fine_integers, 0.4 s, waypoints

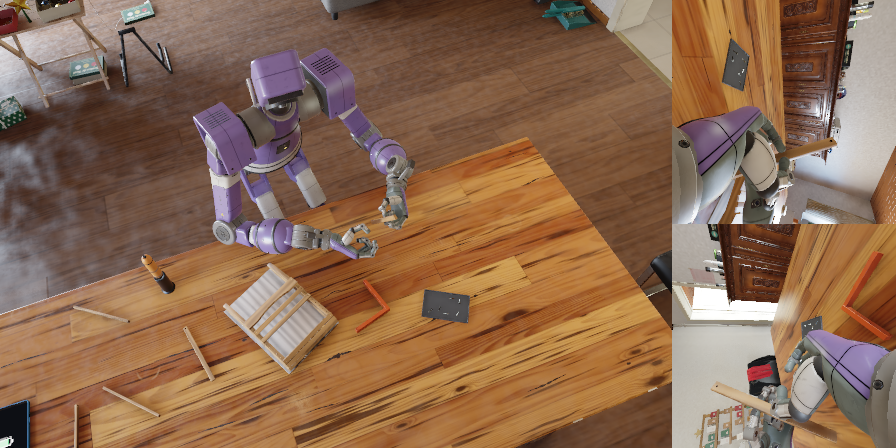R 505 40 986, 20 94 29, 83 0 -55, 14, tips 18 27 107, 17 67 108, 6 44 74, -10 40 66. L 500 83 1021, 24 -91 34, -82 0 58, 3, tips 17 -33 107, 18 -58 108, 7 -45 63, -10 -43 56. Base. Camera 1191 -459 2397, -47 26 -84, 57 82 -7
50496,4038,98607,-12494,-4923,-9938,1357,1785,2663,10685,1734,6670,10824,622,4370,7378,-1032,4019,6567,50022,8336,102123,12182,-4083,10175,310,1734,-3335,10650,1826,-5788,10837,672,-4503,6262,-999,-4301,5584,0,0,0

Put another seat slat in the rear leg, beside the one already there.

49034,8355,100122,-12153,-5230,-10406,1309,1783,2668,10686,1733,6661,10817,621,4312,7344,-1037,4097,6491,50002,8365,102110,12184,-4080,10172,0,1800,-3640,10448,1954,-5226,10534,674,-4505,6254,-998,-4304,5576,-4,-2,0
